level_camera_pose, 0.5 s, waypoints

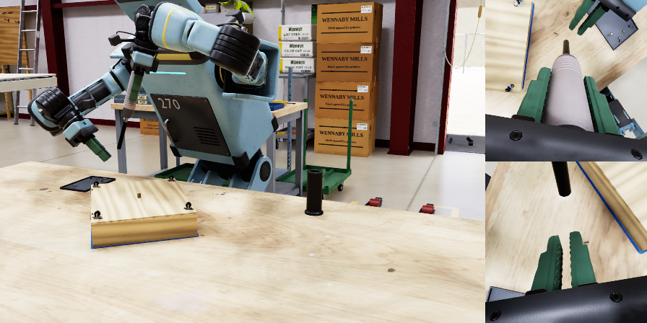R -398 296 1373, 67 74 -6, -4 -4 -100, 10. L -305 119 1358, -31 95 2, -26 -11 96, 33. Base. Camera 1168, 0 22 97, 100 1 0
R401574593567574494496496400010 L424530589469595502474489596033 B500500500

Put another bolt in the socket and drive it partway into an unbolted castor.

R403579591549587507547481413010 L446530577493600498431496572001
